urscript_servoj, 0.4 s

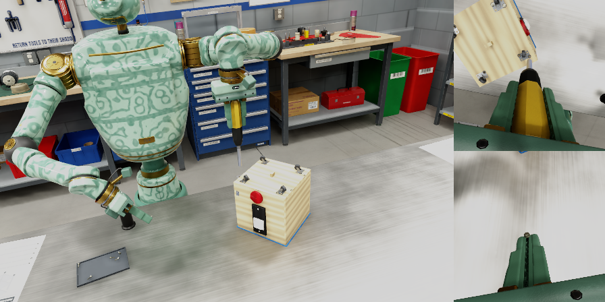R joints 54 30 -68 84 98 -60 -55, 501 -35 128, 11 66 -75, 92 22 33, 2. L joints 101 47 -84 93 139 -126 92, 497 265 378, -1 0 -100, 0 -100 0, 28. Torso joints 381. Base. Camera 1318 51 730, -87 19 -46, 26 96 -9
servoj([0.9400, 0.5164, -1.1870, 1.4741, 1.7106, -1.0535, -0.9627]) # right
rq_move(251) # right
servoj([1.7707, 0.8225, -1.4616, 1.6311, 2.4292, -2.1967, 1.6002]) # left
rq_move(191) # left
set_torso([0.381])
set_base([0.000, 0.000, 0.0000])

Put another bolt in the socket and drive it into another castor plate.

servoj([0.8148, 0.3710, -1.0913, 1.4546, 1.7432, -0.8211, -0.9503]) # right
rq_move(255) # right
servoj([1.8053, 0.8186, -1.4906, 1.7622, 2.4653, -2.1592, 1.7174]) # left
rq_move(255) # left
set_base([0.000, 0.000, 0.0001])
